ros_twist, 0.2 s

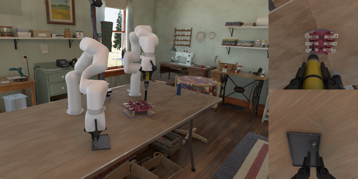R 543 -489 820, -13 8 -99, -52 -85 0, 12. L 416 70 1046, -5 2 -100, -38 -92 0, 36. Camera 1310 -1024 1345, -66 70 -28, 72 69 3

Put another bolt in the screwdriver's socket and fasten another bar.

right_twist: {linear: {x: 0.000, y: 0.000, z: 0.000}, angular: {x: 0.00, y: 0.00, z: 0.00}}
right_gripper: {position: 0.012}
left_twist: {linear: {x: -0.002, y: 0.004, z: -0.020}, angular: {x: 0.00, y: 0.00, z: 0.00}}
left_gripper: {position: 0.020}
